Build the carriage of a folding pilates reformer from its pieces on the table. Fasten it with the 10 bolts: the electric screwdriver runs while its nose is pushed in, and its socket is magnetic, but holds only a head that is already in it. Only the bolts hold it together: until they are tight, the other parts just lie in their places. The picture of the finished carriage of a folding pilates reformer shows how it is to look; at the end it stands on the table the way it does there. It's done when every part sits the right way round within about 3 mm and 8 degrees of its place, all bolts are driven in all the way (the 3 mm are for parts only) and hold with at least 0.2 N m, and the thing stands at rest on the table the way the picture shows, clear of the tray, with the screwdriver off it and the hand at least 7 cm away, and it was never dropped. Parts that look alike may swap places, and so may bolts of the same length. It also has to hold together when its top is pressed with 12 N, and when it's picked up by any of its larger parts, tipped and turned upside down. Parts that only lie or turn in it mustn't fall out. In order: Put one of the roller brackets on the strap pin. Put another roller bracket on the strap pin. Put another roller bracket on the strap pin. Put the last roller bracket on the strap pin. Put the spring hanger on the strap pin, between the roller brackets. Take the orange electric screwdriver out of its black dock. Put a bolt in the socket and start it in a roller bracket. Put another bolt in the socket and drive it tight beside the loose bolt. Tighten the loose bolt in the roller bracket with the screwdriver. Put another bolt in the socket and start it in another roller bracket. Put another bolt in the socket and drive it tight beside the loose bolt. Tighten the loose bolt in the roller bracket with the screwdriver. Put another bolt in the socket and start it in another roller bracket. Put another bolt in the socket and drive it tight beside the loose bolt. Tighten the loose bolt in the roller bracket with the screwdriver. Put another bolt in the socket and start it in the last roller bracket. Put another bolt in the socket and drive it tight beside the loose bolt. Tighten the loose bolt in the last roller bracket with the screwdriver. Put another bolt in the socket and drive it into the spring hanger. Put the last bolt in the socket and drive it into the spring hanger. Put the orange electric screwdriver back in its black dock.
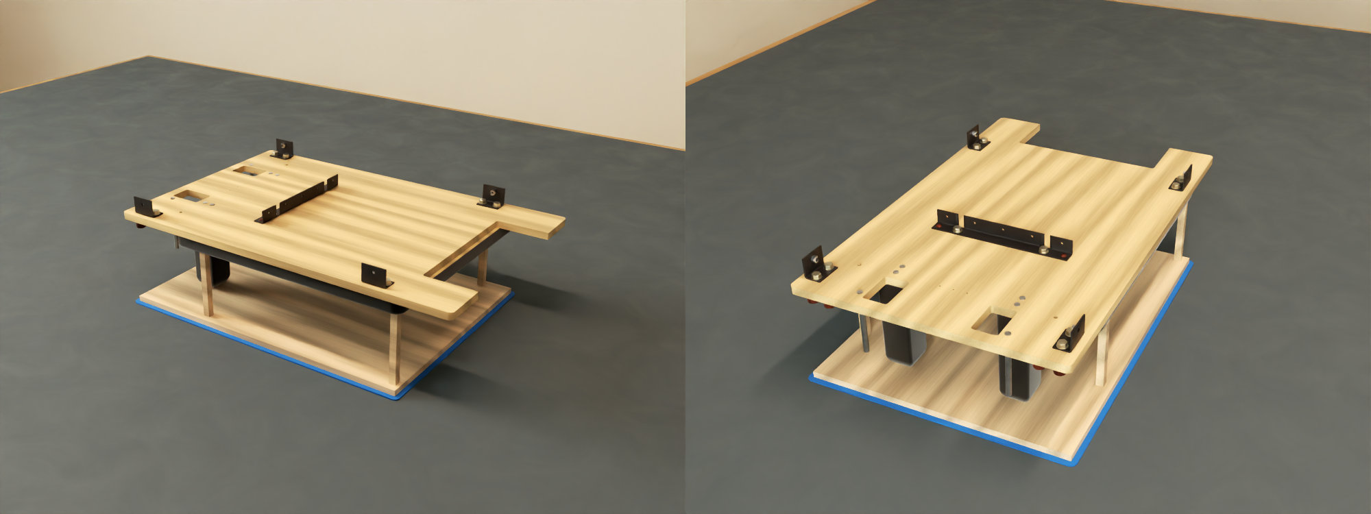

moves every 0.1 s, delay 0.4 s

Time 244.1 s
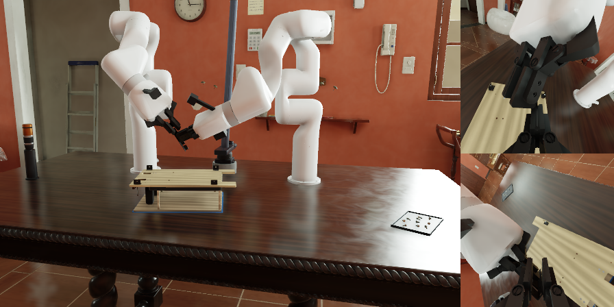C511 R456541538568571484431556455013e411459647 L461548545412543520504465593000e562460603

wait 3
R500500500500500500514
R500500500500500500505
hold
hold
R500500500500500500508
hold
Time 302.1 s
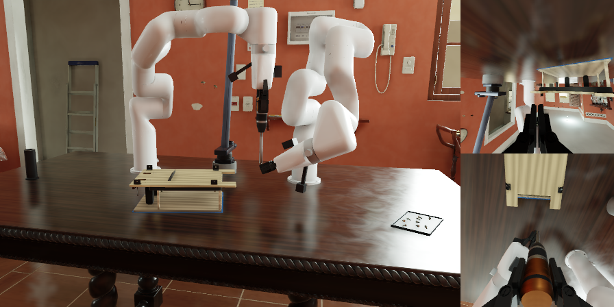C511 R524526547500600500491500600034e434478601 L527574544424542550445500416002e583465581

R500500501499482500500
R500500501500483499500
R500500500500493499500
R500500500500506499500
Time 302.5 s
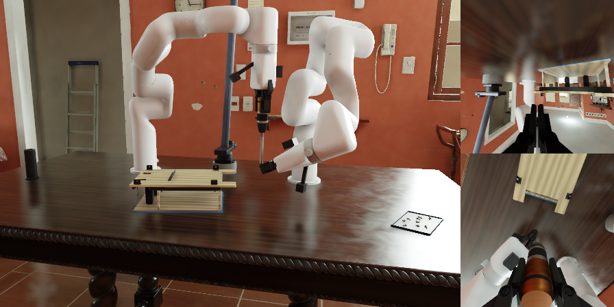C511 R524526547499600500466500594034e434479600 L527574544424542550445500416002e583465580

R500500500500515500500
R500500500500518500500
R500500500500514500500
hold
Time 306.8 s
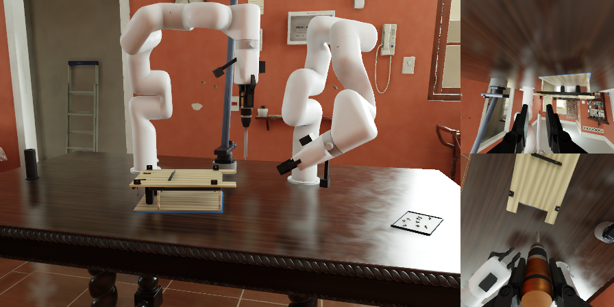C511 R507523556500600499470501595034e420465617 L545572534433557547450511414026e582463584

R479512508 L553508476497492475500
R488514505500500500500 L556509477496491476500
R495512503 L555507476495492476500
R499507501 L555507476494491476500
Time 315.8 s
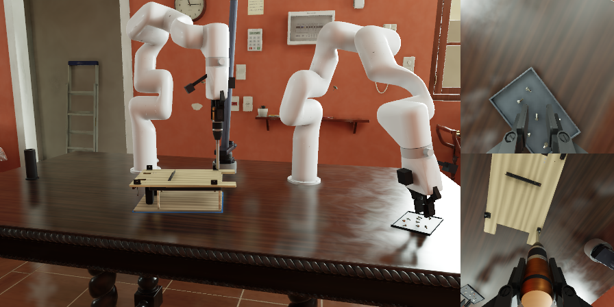C511 R489535564501600499470501595034e422460648 L631591495525597506521500402026e592470574

R501500500
R501500501
hold
R500500501
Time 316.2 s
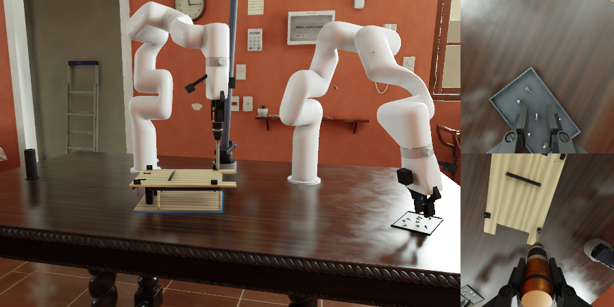C511 R489535564500600500470500595034e422460647 L631591495525597506521500402026e592470574

hold
R499500500
hold
hold
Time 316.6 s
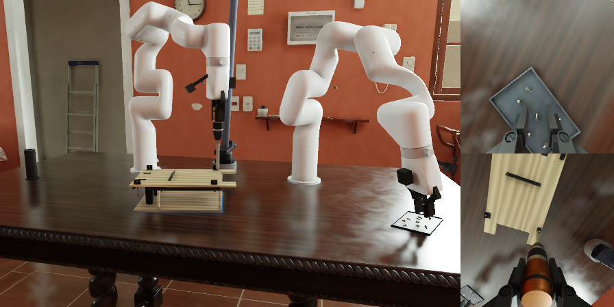C511 R489535565500600499470501595034e422460647 L631591495525597506521500402026e592470574

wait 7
R500502500
R499504500
R499505500
R499505500
R500504500
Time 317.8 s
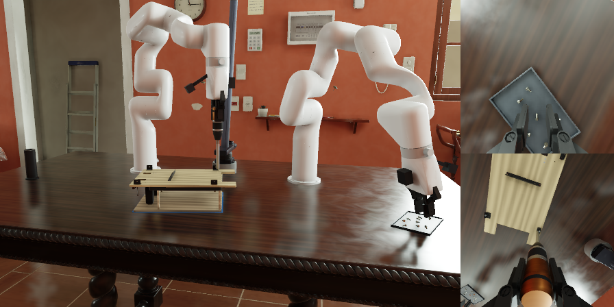C511 R489535565500600499470501595034e422460648 L631591495525597506521500402026e592470574

hold
hold
hold
hold
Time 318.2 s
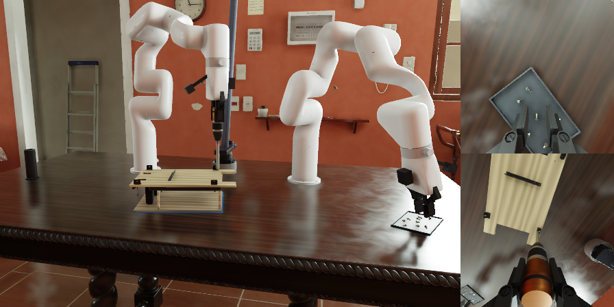C511 R489535564500600499470501595034e422460647 L631591495525597506521500402026e592470574

hold
hold
hold
hold
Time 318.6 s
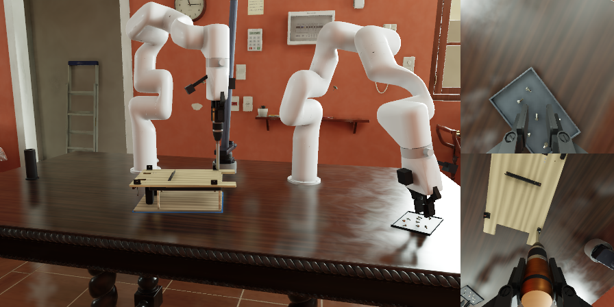C511 R489536564500600499470501595034e422460647 L631591495525597506521500402026e592470574

hold
R500499500
R500495500
R500489500
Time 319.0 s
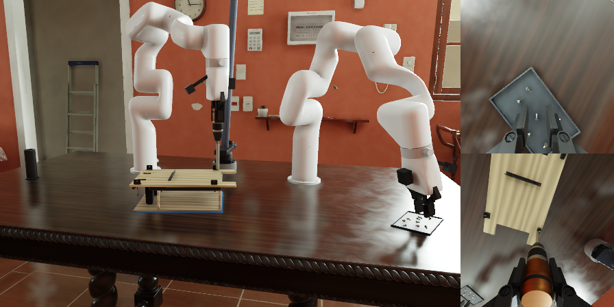C511 R489536564500600499470501595034e422460647 L631591495525597506521500402026e592470574

R501484500
R503486501
R503494502
R504497502
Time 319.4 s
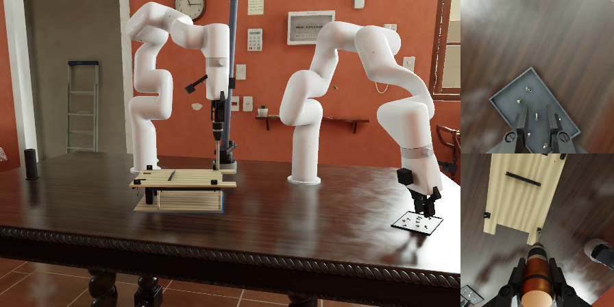C511 R489535565500600499470501595034e422460648 L631591495525597506521500402026e592470574

R504498501
hold
hold
hold
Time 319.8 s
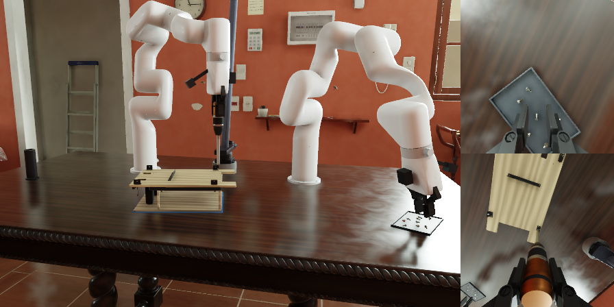C511 R490531565500600499470501595034e422460647 L631591495525597506521500402026e592470574

hold
hold
hold
hold
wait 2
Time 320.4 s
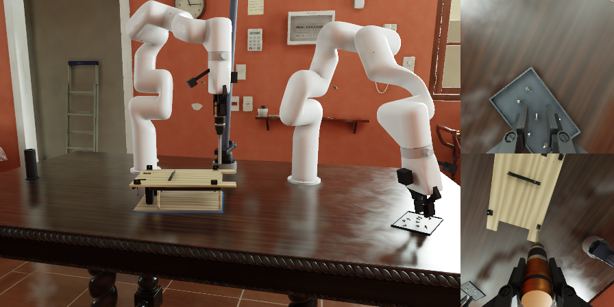C511 R491531565500600499470501595034e422460647 L631591495525597506521500402026e592470574

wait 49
L499501500500500500483
L498504500
L497507501
L496509501
L497507500
hold
hold
hold
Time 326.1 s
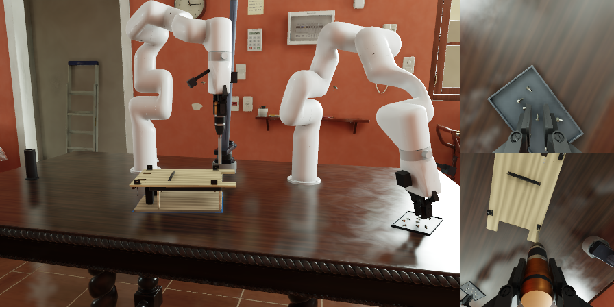C511 R491531565500600499470501595034e422460647 L630593496525597506521500402008e593470573

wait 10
L501500499
hold
L501500499
hold
hold
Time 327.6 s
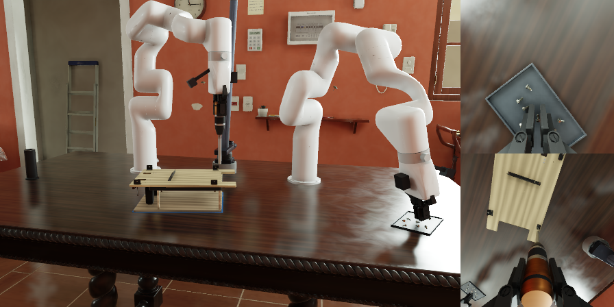C511 R491531565500600499470501595034e422460647 L629594496525597506521500402008e593471572

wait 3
L500501500
L500503500
L499505500
L500505500
L500505500
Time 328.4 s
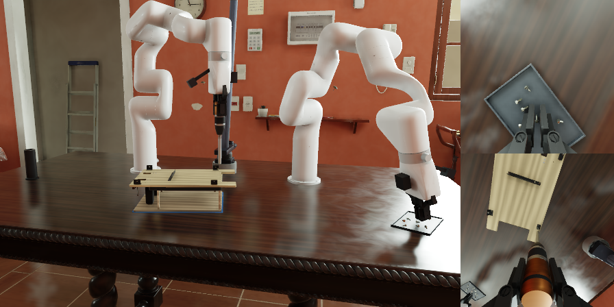C511 R491531565500600499470501595034e422460647 L630594495525597506521500402008e593471572

L501504500
L500500500
hold
hold
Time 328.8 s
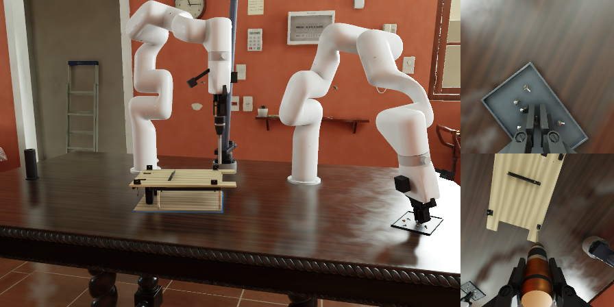C511 R491531565500600499470501595034e422460647 L630596495525597506521500402008e593472571

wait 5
L501501500500499500492
hold
hold
hold
hold
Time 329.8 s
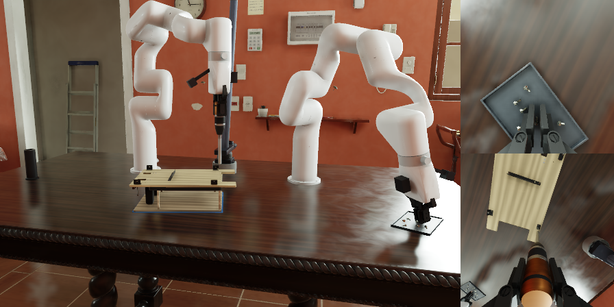C511 R491531565500600499470501595034e422460647 L630596495525597506521500402008e593472571

hold
hold
hold
hold
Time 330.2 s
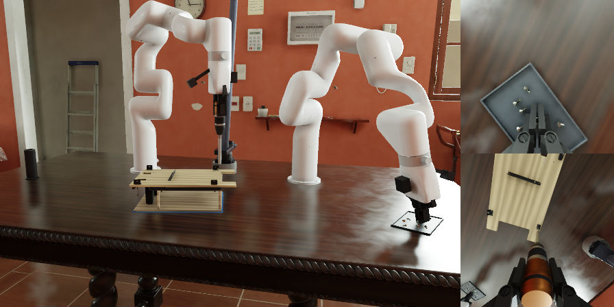C511 R491531565500600499470501595034e422460647 L630596495525597506521500402002e594472571

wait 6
R501497499 L500496501
R502491497500499500500 L500488501
R505488492500498500500 L497478501500501501500
R511491486500496500500 L490474503501502504500
R519495480500493500500 L480477509504504507500
R528494473500490500500 L468485514506506510500
R532494467500489500500 L458492518507508514500
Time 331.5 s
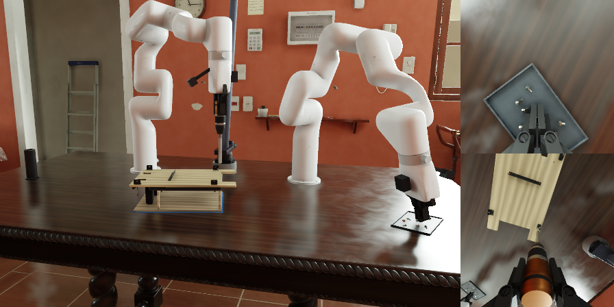C511 R491528564500600499469501595034e422460645 L630593495525597506521500402002e592470574

R532496464500489500500 L451496522508509517500
R530497466500489499500 L448496523508509518500
R529497468500490499500 L446497523508510519500
R524498473500492500500 L448496523507510519500
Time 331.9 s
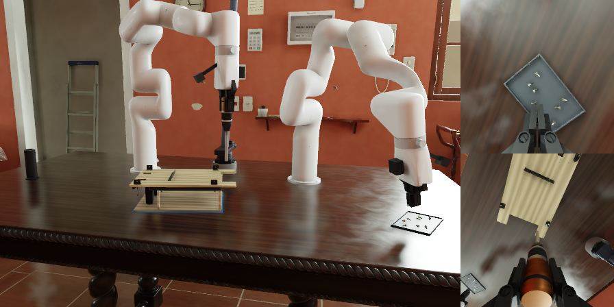C511 R500526555500600499459501591034e418464619 L620585500515598510514508401002e587466580

R520498479499493500500 L448495524507510520500
R515497486499494499500 L448494524506509520500
R510496490499496499500 L448494525505509521500
R506498494 L447494525504509521500
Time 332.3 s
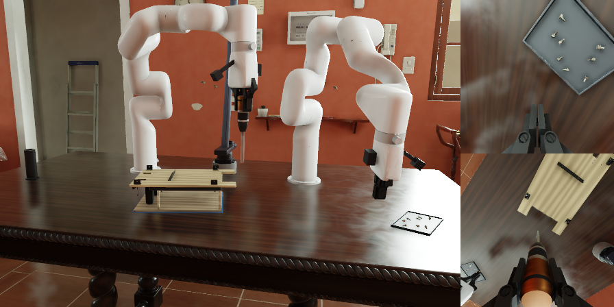C511 R511525540500600500446500584034e427476600 L599583510493598520497520402002e582463584

R503498498500499500500 L446493525504509521500
R501498500 L445492525504509521500
L446493524503508521500
L446494524502507522500
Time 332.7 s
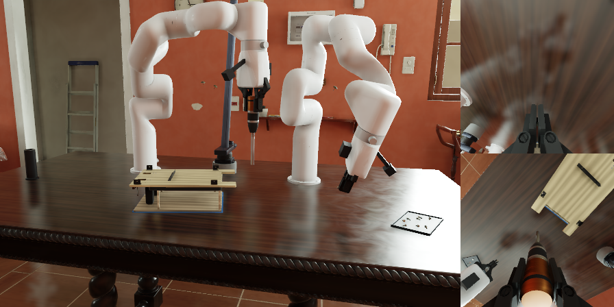C511 R516525534501600500440501580034e433481596 L578581520470591530478524406002e578462588

L445494524502507522500
L449493523501506521500
L453493522501505519500
L461494517500504517500
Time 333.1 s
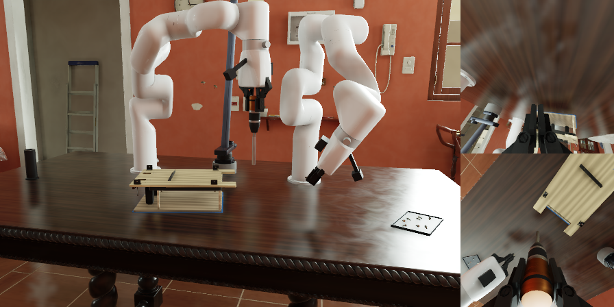C511 R517524534500600500440500580034e433481596 L555578531450577539460519411002e575461589

L468495514500503514500
L476497510500502511500e506502494
L485498506500501507500
L492499503500500504500
